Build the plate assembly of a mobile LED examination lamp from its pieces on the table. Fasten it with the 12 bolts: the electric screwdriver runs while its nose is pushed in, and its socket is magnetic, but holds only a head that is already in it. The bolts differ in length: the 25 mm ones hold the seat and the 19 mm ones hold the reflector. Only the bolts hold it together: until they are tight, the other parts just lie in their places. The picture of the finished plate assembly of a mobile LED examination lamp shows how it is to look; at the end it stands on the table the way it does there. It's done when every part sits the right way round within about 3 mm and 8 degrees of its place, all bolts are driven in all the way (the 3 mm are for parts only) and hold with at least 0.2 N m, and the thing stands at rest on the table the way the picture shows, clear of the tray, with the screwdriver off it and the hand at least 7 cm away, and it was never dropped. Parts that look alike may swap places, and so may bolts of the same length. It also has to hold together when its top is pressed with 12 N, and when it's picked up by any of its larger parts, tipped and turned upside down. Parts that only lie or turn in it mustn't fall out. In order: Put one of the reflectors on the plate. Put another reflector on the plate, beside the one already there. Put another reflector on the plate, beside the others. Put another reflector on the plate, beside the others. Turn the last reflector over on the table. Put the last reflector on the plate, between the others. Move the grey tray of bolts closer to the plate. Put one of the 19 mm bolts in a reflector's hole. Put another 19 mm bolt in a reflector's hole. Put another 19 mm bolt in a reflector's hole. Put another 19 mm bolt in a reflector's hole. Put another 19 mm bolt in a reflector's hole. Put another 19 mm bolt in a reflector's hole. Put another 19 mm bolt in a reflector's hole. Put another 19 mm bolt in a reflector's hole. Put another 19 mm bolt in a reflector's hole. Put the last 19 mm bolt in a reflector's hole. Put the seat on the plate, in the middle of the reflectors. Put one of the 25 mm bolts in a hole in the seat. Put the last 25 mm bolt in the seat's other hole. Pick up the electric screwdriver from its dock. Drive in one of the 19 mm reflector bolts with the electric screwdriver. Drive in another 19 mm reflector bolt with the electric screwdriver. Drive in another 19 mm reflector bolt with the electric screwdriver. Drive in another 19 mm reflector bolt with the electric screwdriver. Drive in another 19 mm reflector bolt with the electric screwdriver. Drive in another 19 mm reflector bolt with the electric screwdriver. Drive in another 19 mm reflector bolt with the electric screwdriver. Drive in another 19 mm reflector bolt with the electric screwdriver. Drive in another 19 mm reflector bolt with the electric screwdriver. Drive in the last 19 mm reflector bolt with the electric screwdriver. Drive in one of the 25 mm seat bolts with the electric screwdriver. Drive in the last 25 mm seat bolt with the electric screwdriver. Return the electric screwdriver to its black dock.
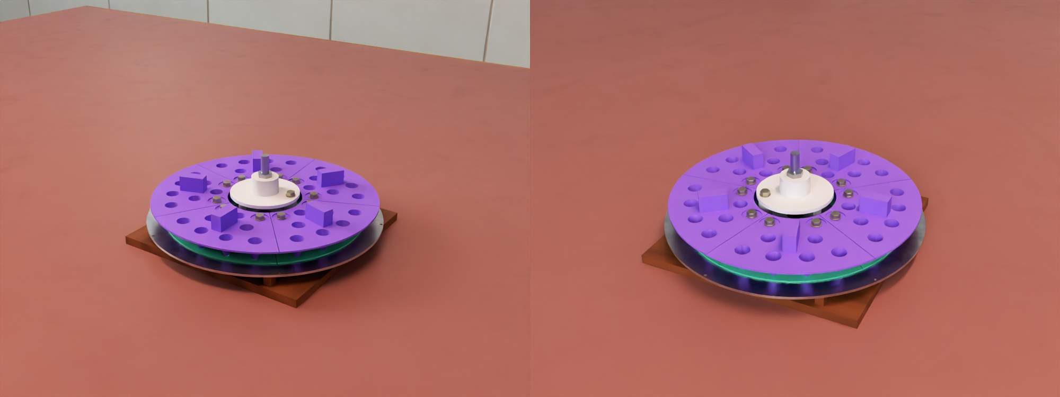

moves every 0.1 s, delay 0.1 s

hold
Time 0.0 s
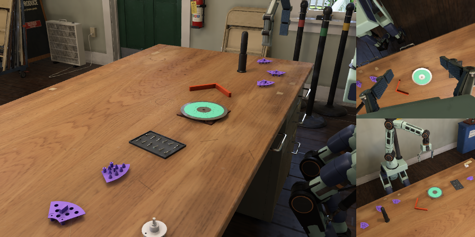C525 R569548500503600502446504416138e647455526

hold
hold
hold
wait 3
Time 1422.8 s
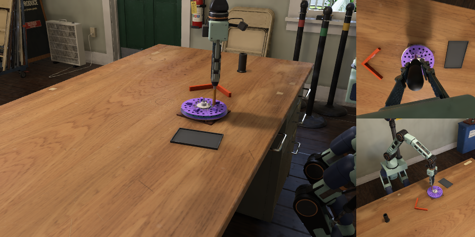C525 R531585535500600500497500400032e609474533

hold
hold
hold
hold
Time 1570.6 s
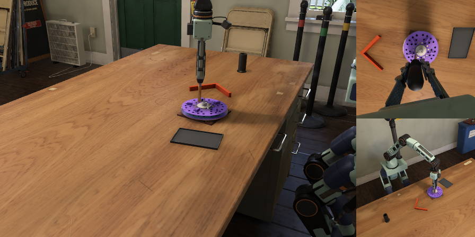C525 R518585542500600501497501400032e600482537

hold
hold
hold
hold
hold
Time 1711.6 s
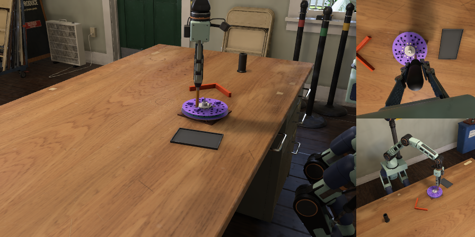C525 R516584529500600501497501400032e598484531

hold
hold
hold
hold
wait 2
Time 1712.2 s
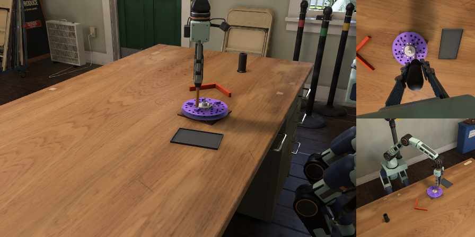C525 R516584529500600501497501400032e598484531

hold
hold
R500503500
R500504500
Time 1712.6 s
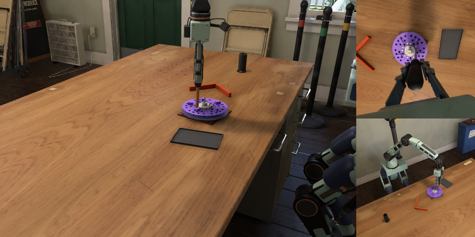C525 R516584529500600501497501400032e598484531

R500505500
R500505500
R500505500
R500505500
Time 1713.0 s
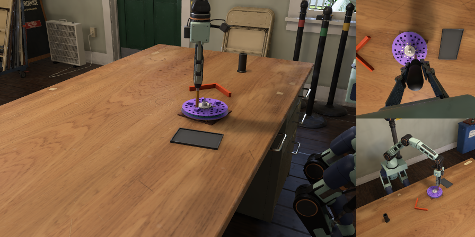C525 R516585530500600501497501400032e598484531

hold
R501504500
hold
hold
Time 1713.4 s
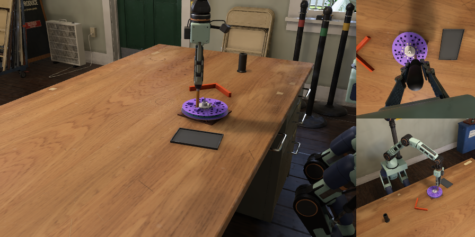C525 R516586530500600501497501400032e598484531

hold
R500504500
R500502499
R501500499
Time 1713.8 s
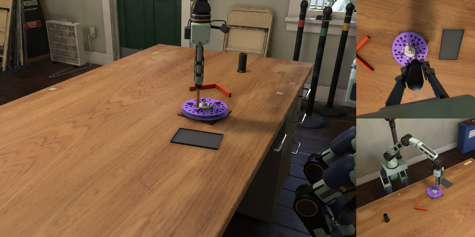C525 R516586529500600501497501400032e598484531

R501500499
hold
hold
hold
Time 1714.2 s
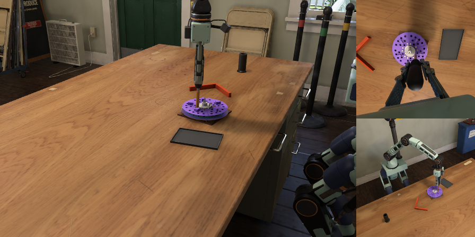C525 R516585529499600501497501400032e599484531

hold
hold
hold
hold
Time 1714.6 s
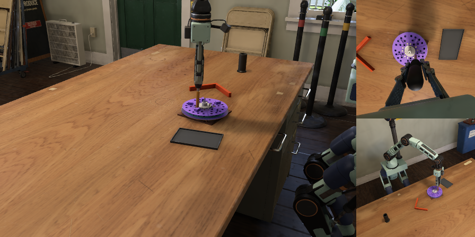C525 R516585529499600501497501400032e599484531

hold
hold
hold
hold
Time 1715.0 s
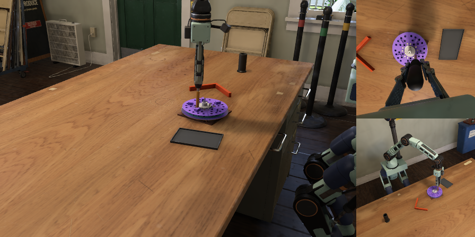C525 R516585529499600501497501400032e599484531

hold
hold
hold
hold
